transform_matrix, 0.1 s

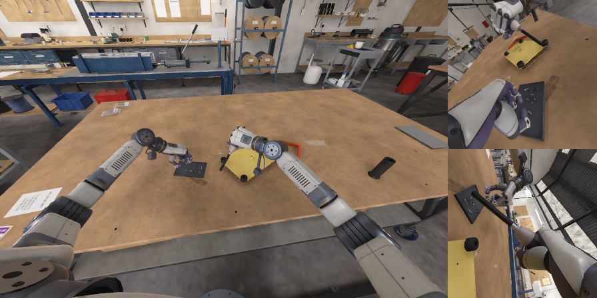R 679 88 149, 73 39 -56, -14 89 44, 0, tips 35 65 102, 20 38 68, 5 37 68, -9 33 64, -21 31 61. L 567 303 43, -2 -14 -99, -59 80 -10, 3, tips 18 -34 107, 18 -61 107, 6 -43 74, -10 -40 66, -21 -38 59. Base. Head 12 42. Camera 132 17 583, 73 15 -67, 20 -98 0
right matrix: -0.670 -0.136 0.730 0.679 0.248 0.886 0.393 0.088 -0.700 0.444 -0.560 0.149; gripper: 0.000; thumb: 0.035 0.065 0.102; index: 0.020 0.038 0.068; middle: 0.005 0.037 0.068; ring: -0.009 0.033 0.064; little: -0.021 0.031 0.061
left matrix: -0.810 -0.585 -0.022 0.567 -0.577 0.805 -0.140 0.303 0.100 -0.100 -0.990 0.043; gripper: 0.003; thumb: 0.018 -0.034 0.107; index: 0.018 -0.061 0.107; middle: 0.006 -0.043 0.074; ring: -0.010 -0.040 0.066; little: -0.021 -0.038 0.059
base: 0.000 0.000 0.000
head: 0.206 0.731

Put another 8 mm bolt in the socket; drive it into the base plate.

right matrix: -0.674 -0.134 0.727 0.678 0.247 0.886 0.393 0.088 -0.697 0.444 -0.564 0.149; thumb: 0.035 0.066 0.102; index: 0.022 0.047 0.058; middle: 0.005 0.046 0.059; ring: -0.010 0.043 0.052; little: -0.022 0.041 0.046
left matrix: -0.933 -0.356 -0.050 0.570 -0.349 0.930 -0.120 0.302 0.089 -0.095 -0.992 0.042; thumb: 0.018 -0.034 0.106; index: 0.018 -0.060 0.107; middle: 0.006 -0.043 0.075; ring: -0.010 -0.040 0.065
head: 0.205 0.731
